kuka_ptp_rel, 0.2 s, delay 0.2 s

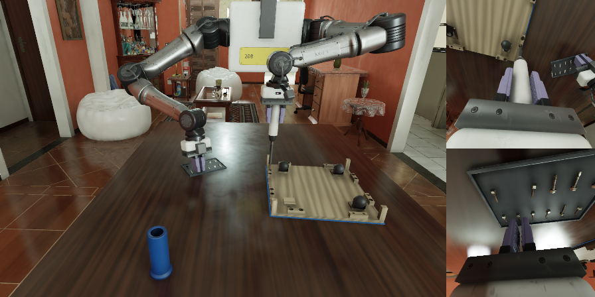R joints 43 55 -79 111 -132 63 -151, 426 -253 25, 19 12 -97, -52 85 0, 8. L joints 91 17 -106 108 85 -75 -88, 435 0 213, 3 -1 -100, 0 -100 1, 30. Torso joints 373. Base. Camera 1295 -159 466, -92 -1 -39, -1 100 1

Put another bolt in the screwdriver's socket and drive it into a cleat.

R: PTP_REL {A1 -0.06, A2 -0.17, A3 -0.04, A4 -0.15, A5 -0.11, A6 -0.04, A7 0.05}
R: GRIP(9.0)
L: GRIP(1.1)
